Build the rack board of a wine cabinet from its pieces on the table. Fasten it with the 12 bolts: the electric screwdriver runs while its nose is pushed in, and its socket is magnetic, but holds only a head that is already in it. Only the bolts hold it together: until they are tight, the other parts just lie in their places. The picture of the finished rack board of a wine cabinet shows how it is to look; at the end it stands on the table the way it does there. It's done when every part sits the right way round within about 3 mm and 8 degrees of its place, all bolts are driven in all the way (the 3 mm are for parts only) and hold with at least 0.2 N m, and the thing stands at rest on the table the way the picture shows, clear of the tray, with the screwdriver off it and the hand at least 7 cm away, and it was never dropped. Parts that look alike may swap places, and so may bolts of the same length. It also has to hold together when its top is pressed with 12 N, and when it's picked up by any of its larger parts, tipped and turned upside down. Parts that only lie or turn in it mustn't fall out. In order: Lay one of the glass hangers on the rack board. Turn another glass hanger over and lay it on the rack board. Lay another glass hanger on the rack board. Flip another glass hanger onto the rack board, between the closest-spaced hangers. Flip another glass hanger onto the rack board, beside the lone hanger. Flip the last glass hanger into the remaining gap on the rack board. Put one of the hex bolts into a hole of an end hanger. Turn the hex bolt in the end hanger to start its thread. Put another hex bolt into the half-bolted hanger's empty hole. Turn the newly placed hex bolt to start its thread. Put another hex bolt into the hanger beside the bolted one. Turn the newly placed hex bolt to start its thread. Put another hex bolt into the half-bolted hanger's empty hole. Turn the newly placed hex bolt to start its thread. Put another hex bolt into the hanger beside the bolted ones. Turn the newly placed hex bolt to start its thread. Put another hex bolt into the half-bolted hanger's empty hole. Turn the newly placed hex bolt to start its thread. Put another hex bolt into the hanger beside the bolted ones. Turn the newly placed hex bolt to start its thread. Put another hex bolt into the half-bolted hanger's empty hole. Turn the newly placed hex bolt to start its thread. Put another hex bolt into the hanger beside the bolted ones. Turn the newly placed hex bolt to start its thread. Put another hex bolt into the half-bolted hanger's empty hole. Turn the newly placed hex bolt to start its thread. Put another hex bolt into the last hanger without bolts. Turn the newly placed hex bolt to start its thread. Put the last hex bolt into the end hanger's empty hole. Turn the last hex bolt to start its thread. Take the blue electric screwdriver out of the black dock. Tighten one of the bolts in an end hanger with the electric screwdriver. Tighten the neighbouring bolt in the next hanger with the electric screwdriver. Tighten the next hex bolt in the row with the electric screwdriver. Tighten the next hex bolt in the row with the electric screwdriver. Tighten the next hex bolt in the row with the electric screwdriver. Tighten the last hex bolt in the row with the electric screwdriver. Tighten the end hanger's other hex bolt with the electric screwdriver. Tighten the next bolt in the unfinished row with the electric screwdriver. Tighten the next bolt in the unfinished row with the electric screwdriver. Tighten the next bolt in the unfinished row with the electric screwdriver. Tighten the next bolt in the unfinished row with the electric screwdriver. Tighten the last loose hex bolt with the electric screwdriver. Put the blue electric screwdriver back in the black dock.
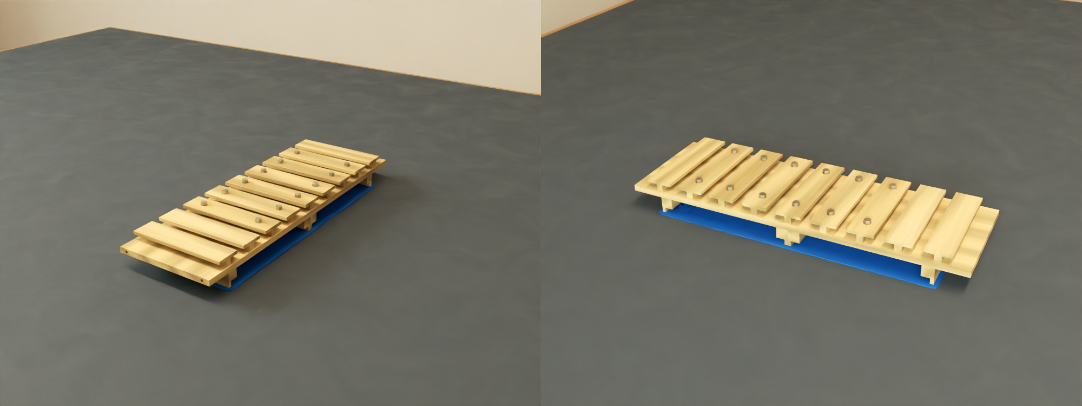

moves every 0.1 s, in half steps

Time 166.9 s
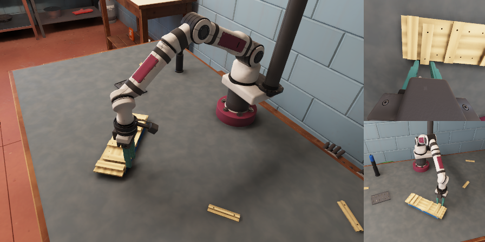C541 R464666390500600499519501598029

R512500496501500498500
R512498496
R510498497
hold
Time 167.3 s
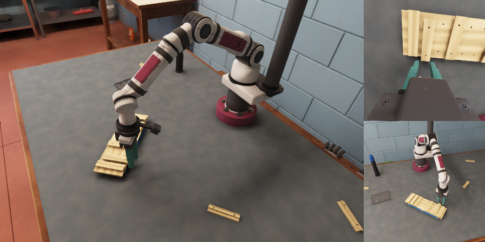C541 R467665390501600499519501598029

hold
R500498500500502500483
hold
R500500500
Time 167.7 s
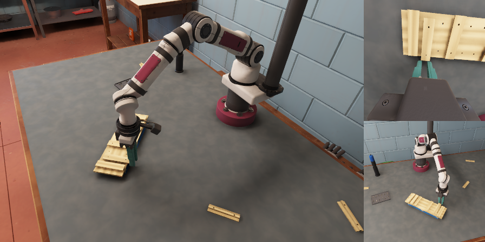C541 R467665390501600499520501598012

hold
hold
R496500500
R490500503
R488500504
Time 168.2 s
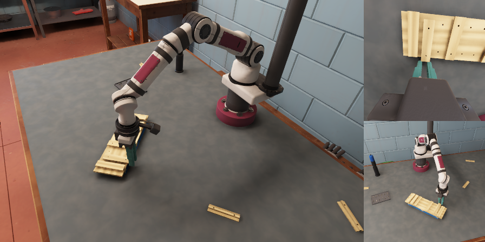C541 R466665390501600499520501598012

R488500504
R490500503
hold
R497500501
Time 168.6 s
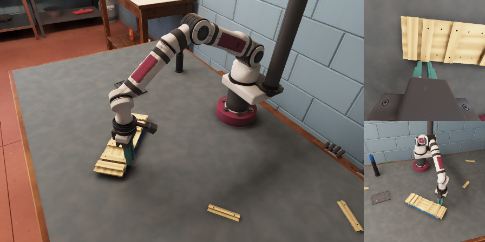C541 R464665390501600499520501598012

hold
R497500501
hold
R498500499
R498500499
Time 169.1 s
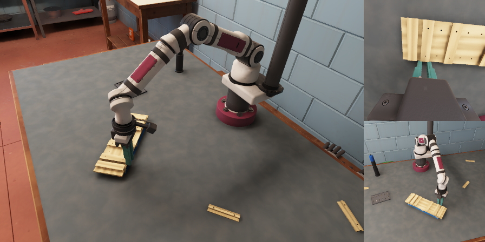C541 R463665391501600499520501598012

hold
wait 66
R503498499
R507494498
R510490497
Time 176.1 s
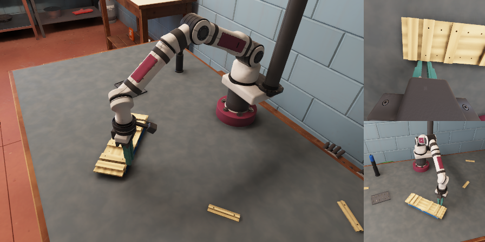C541 R464665390501600499520501598012

R510484497
R510474497499500497500
R511466494
R527464485497502490500
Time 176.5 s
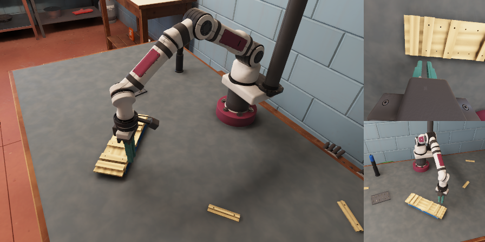C541 R466660390502600498520501598012

R551468468494504483500
R573474455493504474510
R587480446493506469500
R595490442491506467500
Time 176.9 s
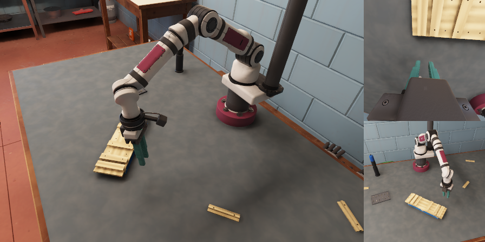C541 R479654381517598494523502597022

R598498441490506466500
R600502440490508464500
R601500438490508464500
R599500437490508466500
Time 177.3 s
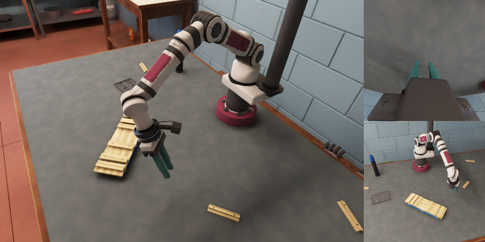C541 R499654369538591487529502596022

R597502437490508466500
R595508438490508466500
R592514439490506466500
R583522446490506470500
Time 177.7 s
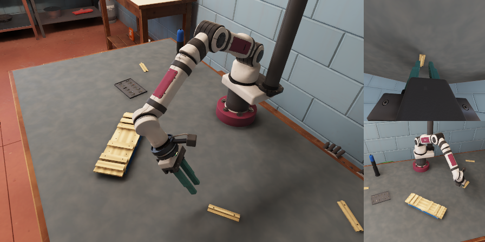C541 R519655357557580479533501594022

R566528457490506475500
R545532472494504483500
R525534484495502490500
R514532492498502495500
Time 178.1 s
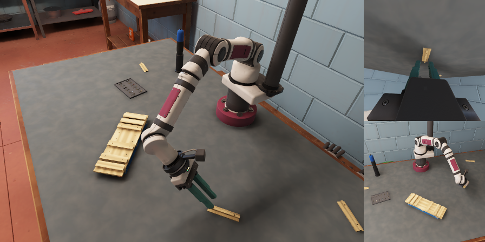C541 R529661350566571475536500593022

R505526498
R499516502
R497508501
hold
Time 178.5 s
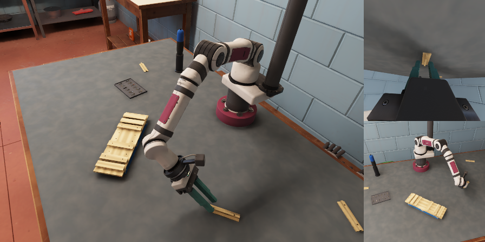C541 R530665350567570474536500593022

hold
R500500500
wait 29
R501504503
R501510503
R502514505
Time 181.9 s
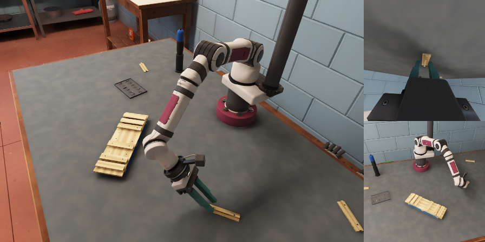C541 R530666350566570474537500593022

R504514506
R502512505500502500500
R501508503
R499506502
